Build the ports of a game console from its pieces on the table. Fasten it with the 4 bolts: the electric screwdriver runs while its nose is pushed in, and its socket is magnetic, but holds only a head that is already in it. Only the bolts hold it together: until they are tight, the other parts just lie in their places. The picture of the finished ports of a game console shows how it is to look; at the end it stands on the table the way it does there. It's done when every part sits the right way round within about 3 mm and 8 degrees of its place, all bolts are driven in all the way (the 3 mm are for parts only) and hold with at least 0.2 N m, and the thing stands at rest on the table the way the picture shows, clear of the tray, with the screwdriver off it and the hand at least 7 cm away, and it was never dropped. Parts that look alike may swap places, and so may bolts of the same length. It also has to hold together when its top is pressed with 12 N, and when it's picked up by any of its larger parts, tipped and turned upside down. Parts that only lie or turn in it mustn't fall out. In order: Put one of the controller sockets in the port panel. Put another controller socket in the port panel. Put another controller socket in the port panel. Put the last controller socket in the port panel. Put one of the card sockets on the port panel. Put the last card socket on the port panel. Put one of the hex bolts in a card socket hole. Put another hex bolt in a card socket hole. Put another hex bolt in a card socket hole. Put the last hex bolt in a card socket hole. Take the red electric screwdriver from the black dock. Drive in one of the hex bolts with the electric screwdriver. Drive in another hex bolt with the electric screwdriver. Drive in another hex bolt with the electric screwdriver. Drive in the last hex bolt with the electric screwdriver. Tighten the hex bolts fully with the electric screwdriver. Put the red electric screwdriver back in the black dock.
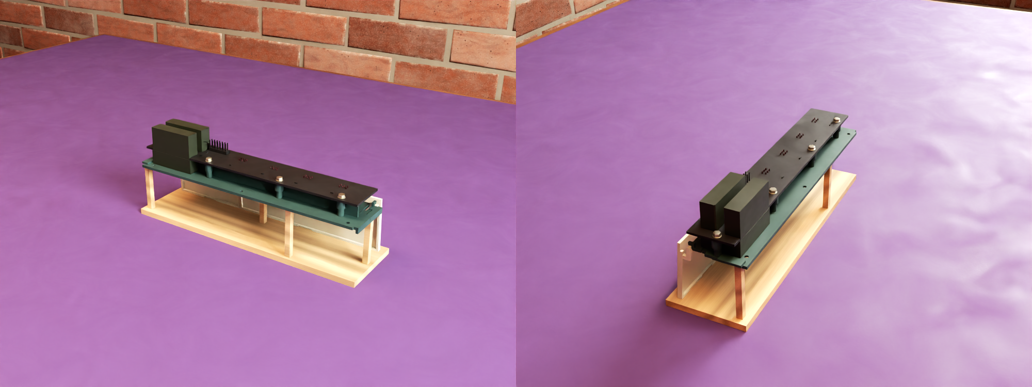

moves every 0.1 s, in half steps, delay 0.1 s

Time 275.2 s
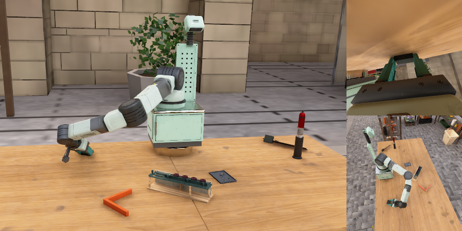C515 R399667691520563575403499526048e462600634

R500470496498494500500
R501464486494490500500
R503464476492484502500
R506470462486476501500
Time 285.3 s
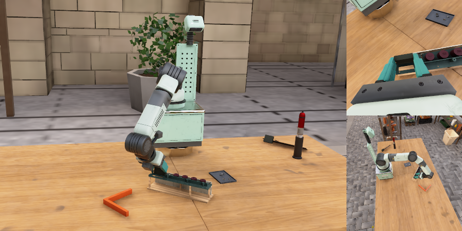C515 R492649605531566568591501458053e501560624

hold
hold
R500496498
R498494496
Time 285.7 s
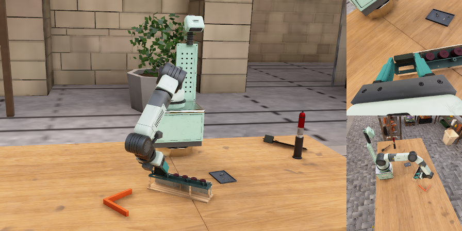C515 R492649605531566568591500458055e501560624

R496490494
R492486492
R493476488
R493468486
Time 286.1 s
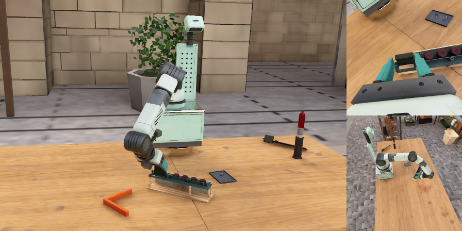C515 R491645603531566568591500458055e500559624

R495464488
R496464492
R500470494
R500478496
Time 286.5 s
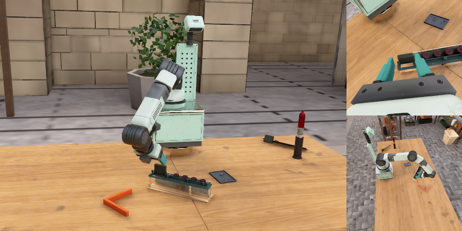C515 R490639602531567568591500458055e499557625

R500486498
hold
hold
hold
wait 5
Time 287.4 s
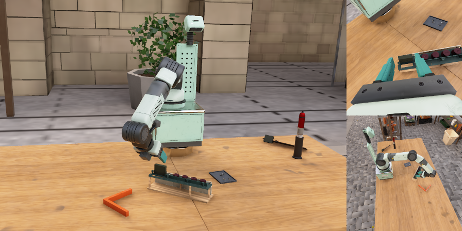C515 R490637601531566568591500458055e499555625

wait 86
R500496500500500500505
R500486500
R500470500500500500507
R500446500
R500424500
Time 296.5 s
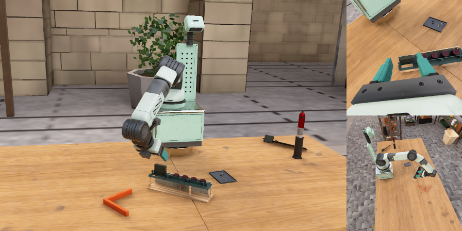C515 R490634601531566568591500458066e500553625

R502410500500498500500e513446519
R510408502500496500500
R526422501500492500500
R544444498502488500505
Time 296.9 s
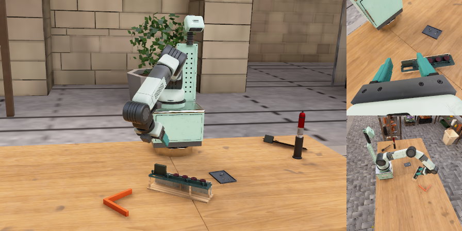C515 R492615601530567568591500460066e503540630

R570468499502484500500
R588486504500480500500
R598496506500476500497
R596502508500474500500
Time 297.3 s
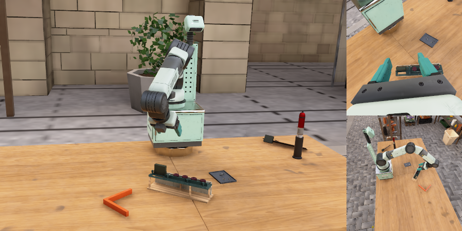C515 R504609601523567571595500469071e510537632

R600500513500474498500
R599498519500474498500
R595498522500476500500e567498521
R599498527500474500500
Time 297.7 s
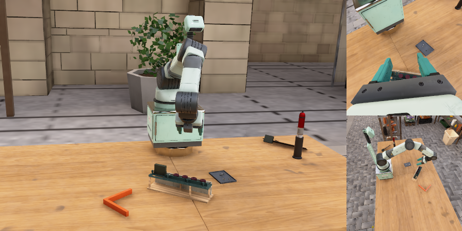C515 R524609604510567574599500487068e523536635

R595500530500476500500
R589502532500476500500
R579502532500478500500
R561502527500482500500
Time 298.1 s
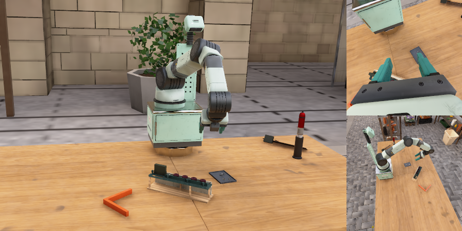C515 R544609610496567574600500505068e536536640

R545502520500488500500
R529502513500492500500
R514502507
hold
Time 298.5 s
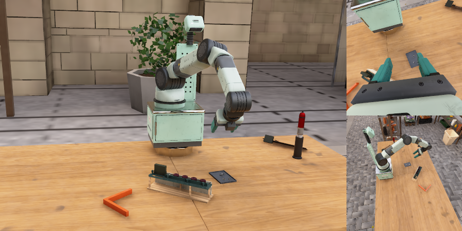C515 R554609615488567574599501516068e543536643

hold
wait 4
R502500502
R510500504498500504500
R522500507496500508500
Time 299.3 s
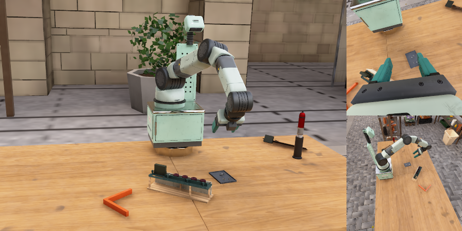C515 R555609615488567574599500516068e543536643

R534500512493500514500
R545500516489502518500
R559498523485502521500e535494530
R571498529481504525500
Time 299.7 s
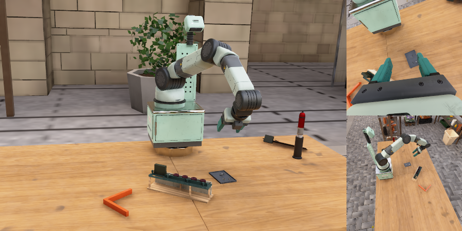C515 R561609617482569571598510515068e548536647

R582498540477504527500e544490542
R588498546473506529500
R600496557469508529500e549488556
R603496565465508526500e549488562
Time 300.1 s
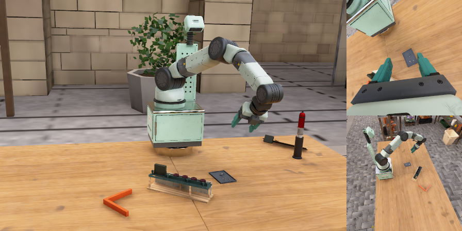C515 R579609626469575558594533507068e559534658

R611494577461510524500e549486570
R612492587457514520500e549486576
R610492597455516516500
R609490605455516510500e540486586
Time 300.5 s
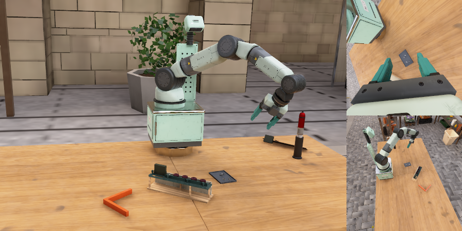C515 R599608640460582541588547491068e567532669

R609486619456518506500e534486588
R600484623456520500500e526486585
R594484634458522496500
R584482634462522490500e516486589
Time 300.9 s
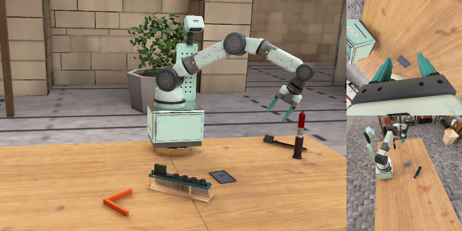C515 R621605664460590518583544465068e575530687

R578480640467522486500
R566480635471522485500e504488578
R556482637475522483500
R544480626479520481500e495488566
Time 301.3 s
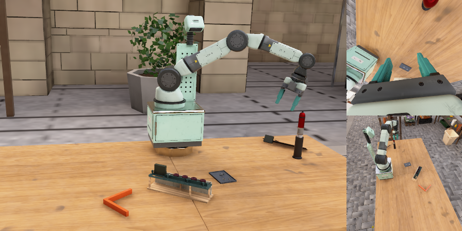C515 R639601695470595499577524441068e578527710

R534480622483518481500
R527482609487518483500e492490554
R520486597491516486500
R514488579493512488500
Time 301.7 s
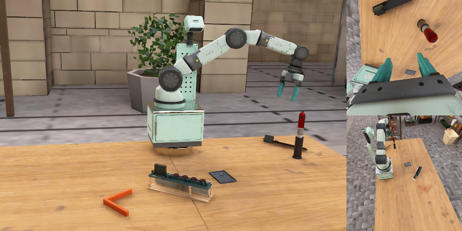C515 R646597719481598491571507430068e576525722

R509488562494508490500e493494528
R506492542498506492500
R505494524500504494500
R502498510
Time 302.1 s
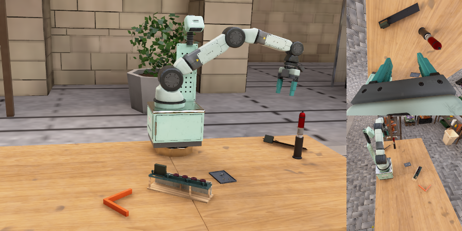C515 R648595730487599489567500426068e575524726

R500500502
hold
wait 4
R500504504
R499512512500498500500
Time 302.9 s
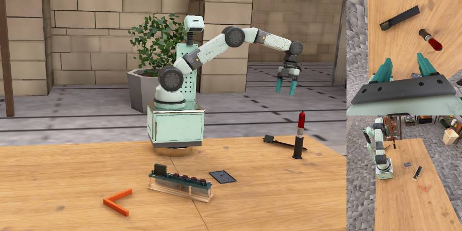C515 R648595732488599489567500425068e575524726

R495526526500494500500
R492538536500492500500
R488550549500490500500
R483560561500488500500
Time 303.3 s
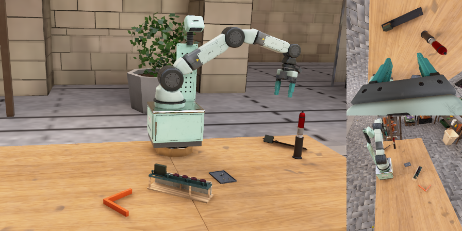C515 R647599736488599489569500428068e575525728

R481566567500486500500
R483572567500486500500
R485572563500488500500
R485572555500490500500
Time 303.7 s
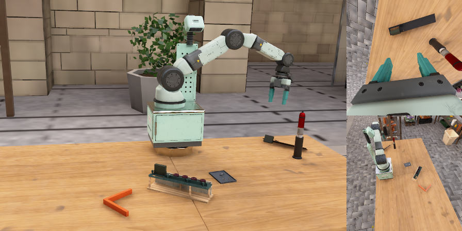C515 R643615751489599487576500435068e576530737

R486578545500492500500
R493580530500494500500
R497588518
R504592506
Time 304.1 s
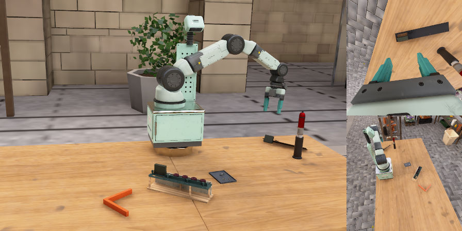C515 R641629759490599487579500439068e578535741

R504584498
R502576498
R500560498
R500542500
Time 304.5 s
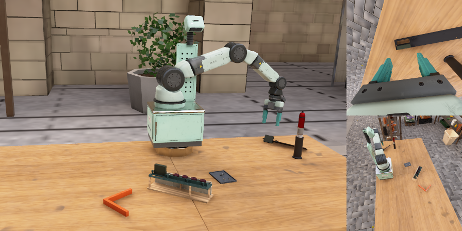C515 R641648759490599487579500439068e583548744

R500524500
hold
R500502500
hold
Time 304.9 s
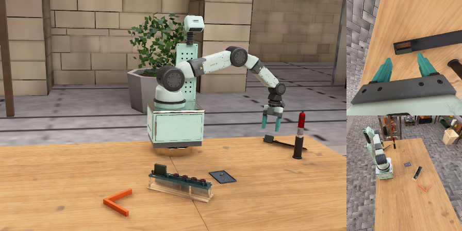C515 R641652759490599487579500439068e583550744

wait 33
R500502500500500500503
R500504498
R500508498500500500494
R498516496
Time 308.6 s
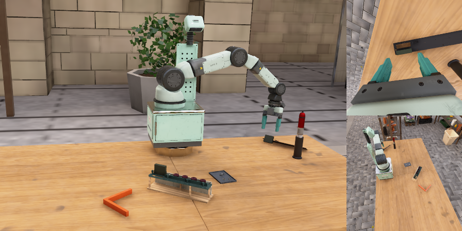C515 R641653759490599487579500439071e583550744

R496524496
R496530496
R498532496502498500500
R498530496
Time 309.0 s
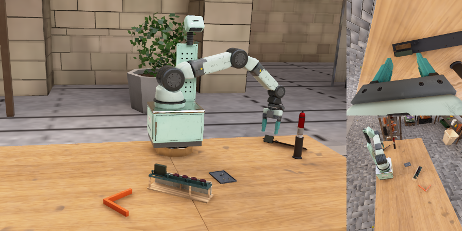C515 R641657758490599487579500439065e584552744

R498524496
R498520498
R498516498
R498512500
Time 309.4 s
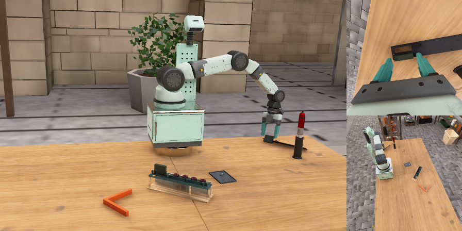C515 R641663758490599487580501440065e585556744

R498508500
hold
hold
R500500500500500500460
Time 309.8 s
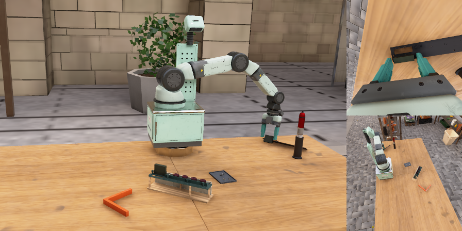C515 R640664758490599487580501440065e585557744

R500500500500500500460
R500500500500500500460
R500500500500500500460
R500500500500500500490
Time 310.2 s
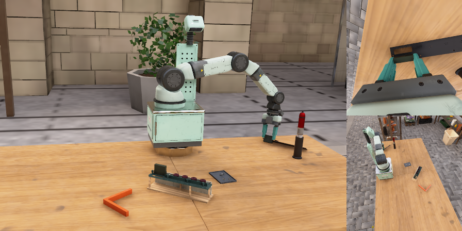C515 R640664758490599487580500440048e585557744

R500500500500500500490
R500500500500500500490
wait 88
R500494500
R500488500
R500478500
R500468500
R500450500
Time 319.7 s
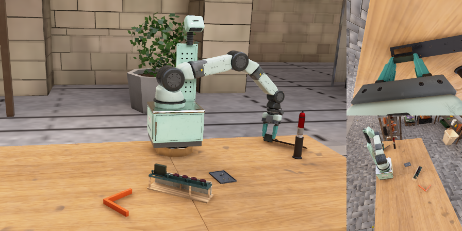C515 R640662758490599488580501440048e585555743

R498432500e488450489
R500416500
R502408500
R502400500
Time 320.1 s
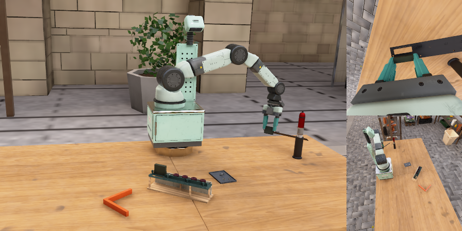C515 R640649757490599488580500440048e582545742

R496400496
R493402482500500500500
R492404466502500498500
R490406448
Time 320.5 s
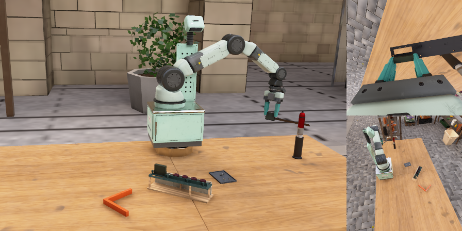C515 R639626755491599488580500440048e575528738

R489414437502498498500
R487416431502498498500
R485420431504498498500
R479428433504498498500
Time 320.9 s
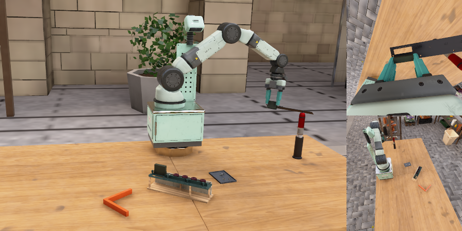C515 R637610744492599490581500441048e570518731

R473432431504498496500
R469434427504498496500e453446440
R467436424504498496500e451452430
R464440422504498498500e449456434
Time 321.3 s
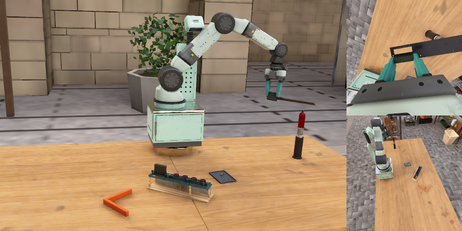C515 R632596730495600493581500442048e560507721

R461444424504496498500
R460448422504496498500
R458452420504498496500
R454458418504498496500
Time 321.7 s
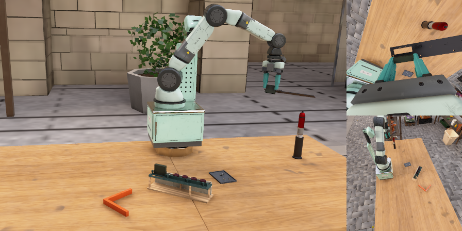C515 R624584714497600496583500444048e549498710

R452462416504498496500
R448468414504498498500
R444472415506498498500
R438478413506496496500
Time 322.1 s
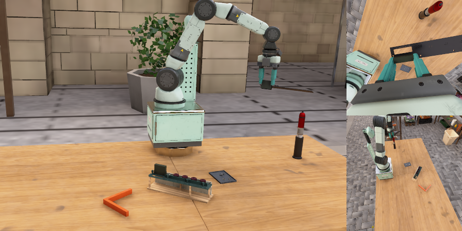C515 R614576697500600499584500445048e537492705

R436486419506496496500
R430490421504498496500
R427492425504498498500
R424494420506498498500
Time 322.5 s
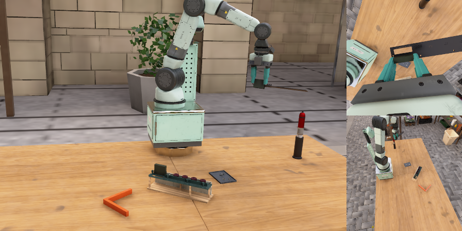C515 R601573679503600503585500447048e526488703

R424498420506496496500
R425498423506496496500
R427500427504498496500
R425504430504498498500
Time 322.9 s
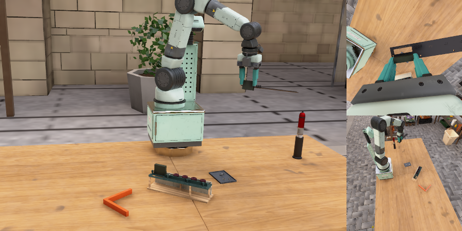C515 R585572663505600508586500449048e518486701

R423508434506496498500
R419514434506496496500
R419518434506498496500
R419524440506498498500
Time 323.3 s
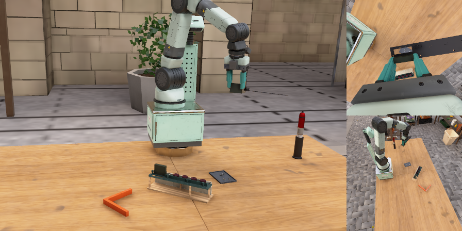C515 R569574649507599512587500451048e514486699

R420528446506498498500
R418534448504496496500
R418534450504496496500
R418538452506498498500
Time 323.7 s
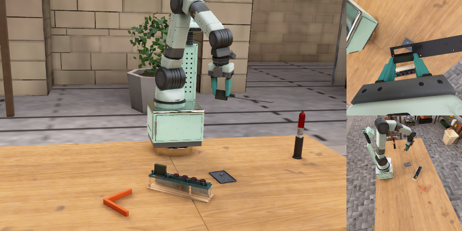C515 R552579637509598516588500453048e513487693

R418546452506498498500
R424554454504498498500
R422560456504498498500
R426562463504498498500
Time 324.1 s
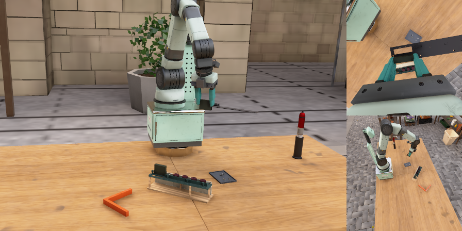C515 R535589628511597521589500454048e512490684

R427566467506496496500
R431572469
R431576471504498498500
R435578475504498498500
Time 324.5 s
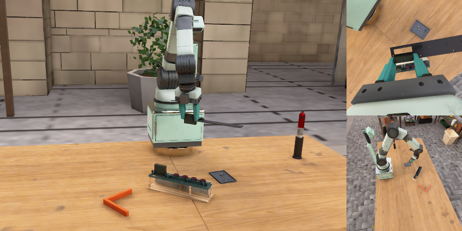C515 R520603620512596525590500456048e511496670

R435584481504498498500
R437588483504498498500
R443586485504498498500
R451578484504498498500
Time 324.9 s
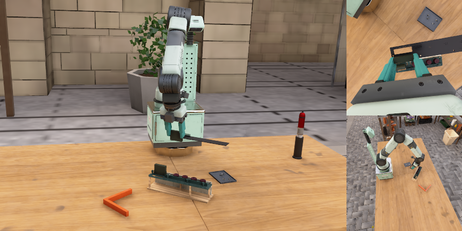C515 R506620616513595528591500458048e507505656

R459570484
R466552488
R478532493500498500500
R486518495
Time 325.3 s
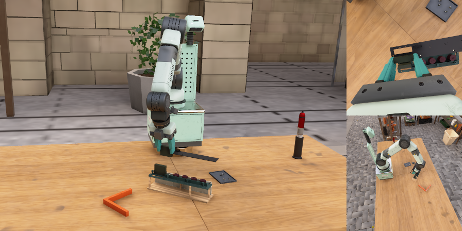C515 R498634613514594530591500458048e502515645

hold
hold
hold
hold
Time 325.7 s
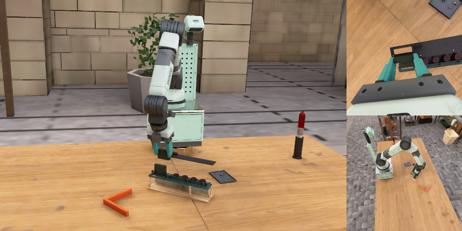C515 R496636613514594531591500459048e501517644

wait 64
R496500496498500498500
R492500490494500500500
R487500475490502500500
R484502463486502499500
